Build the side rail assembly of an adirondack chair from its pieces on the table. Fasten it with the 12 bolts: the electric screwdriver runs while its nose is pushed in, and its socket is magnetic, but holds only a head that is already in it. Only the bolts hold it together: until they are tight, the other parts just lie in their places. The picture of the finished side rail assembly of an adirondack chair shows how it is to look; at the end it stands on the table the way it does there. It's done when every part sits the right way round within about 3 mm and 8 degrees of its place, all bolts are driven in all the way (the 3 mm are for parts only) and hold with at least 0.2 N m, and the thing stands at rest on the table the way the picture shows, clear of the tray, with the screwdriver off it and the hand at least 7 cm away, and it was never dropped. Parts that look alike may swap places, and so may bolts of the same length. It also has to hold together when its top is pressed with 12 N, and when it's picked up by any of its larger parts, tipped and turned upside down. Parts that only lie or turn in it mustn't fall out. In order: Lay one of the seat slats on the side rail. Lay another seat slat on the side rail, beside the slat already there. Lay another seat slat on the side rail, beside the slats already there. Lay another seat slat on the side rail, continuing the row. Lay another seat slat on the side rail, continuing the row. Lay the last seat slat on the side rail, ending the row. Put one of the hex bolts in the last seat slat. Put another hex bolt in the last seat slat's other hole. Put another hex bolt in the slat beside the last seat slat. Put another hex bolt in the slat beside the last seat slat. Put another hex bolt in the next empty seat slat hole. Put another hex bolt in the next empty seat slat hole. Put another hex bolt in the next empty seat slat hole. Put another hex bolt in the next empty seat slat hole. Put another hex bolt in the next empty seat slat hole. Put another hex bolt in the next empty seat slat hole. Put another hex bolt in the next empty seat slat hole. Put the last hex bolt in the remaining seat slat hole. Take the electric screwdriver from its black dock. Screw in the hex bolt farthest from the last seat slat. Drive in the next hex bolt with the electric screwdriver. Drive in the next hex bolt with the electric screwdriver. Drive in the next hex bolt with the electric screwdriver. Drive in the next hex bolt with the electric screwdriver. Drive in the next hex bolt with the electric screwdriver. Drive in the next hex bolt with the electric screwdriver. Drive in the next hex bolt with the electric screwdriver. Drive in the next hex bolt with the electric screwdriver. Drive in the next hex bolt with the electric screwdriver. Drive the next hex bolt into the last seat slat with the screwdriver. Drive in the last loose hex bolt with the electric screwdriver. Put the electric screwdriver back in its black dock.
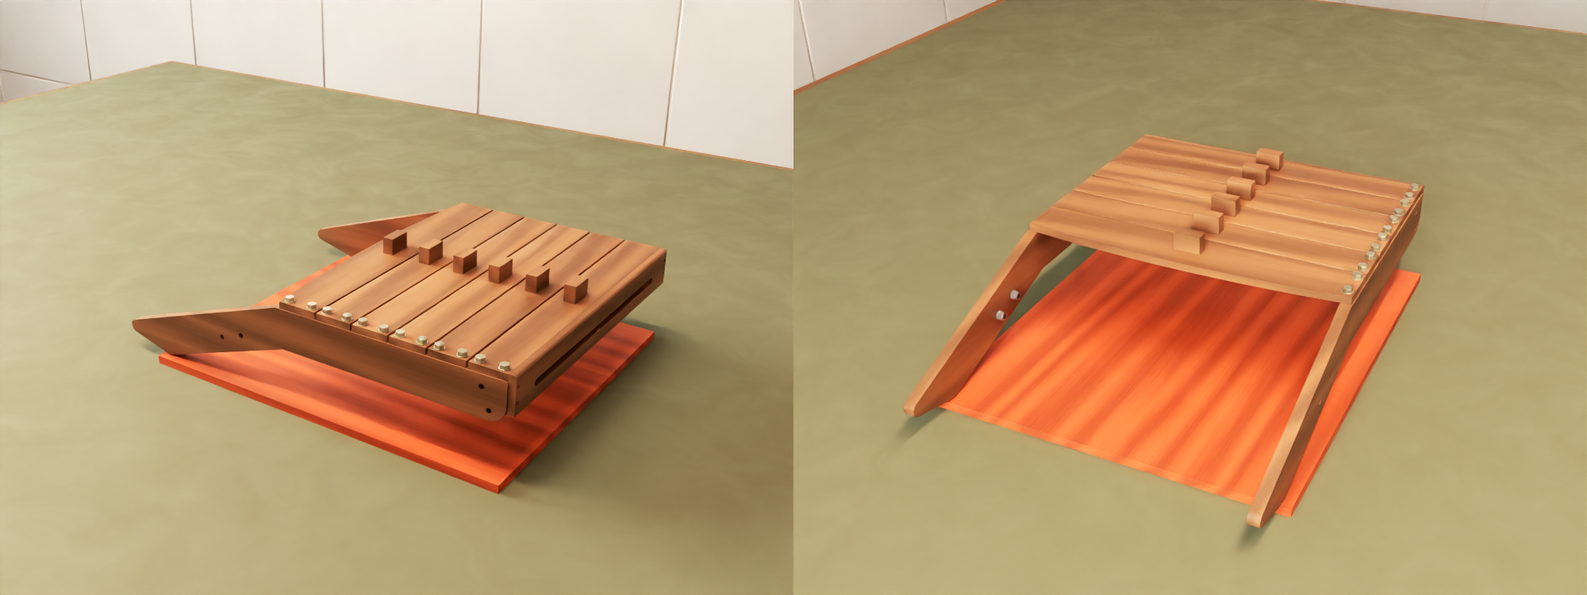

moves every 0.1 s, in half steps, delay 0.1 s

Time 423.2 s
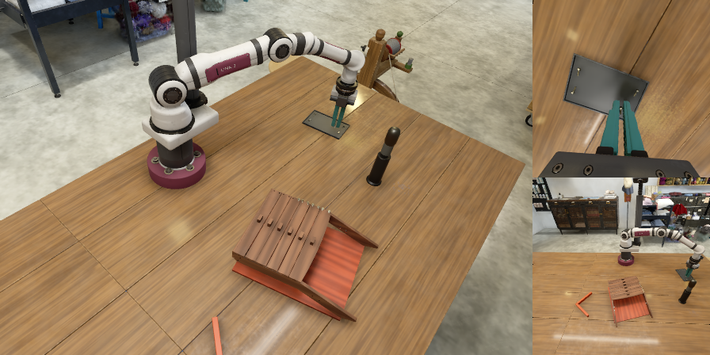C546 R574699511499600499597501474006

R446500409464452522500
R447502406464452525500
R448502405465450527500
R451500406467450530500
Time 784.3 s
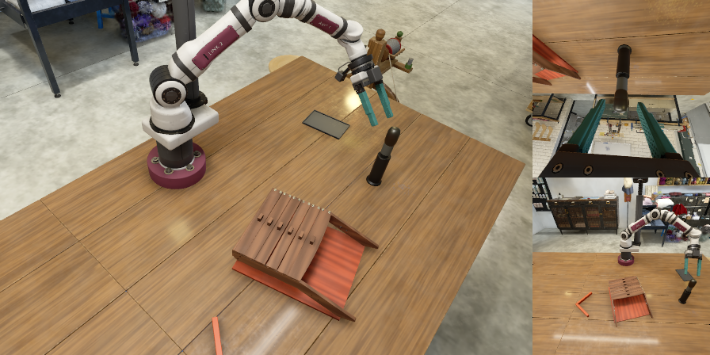C546 R592653461545569443578501563058

done
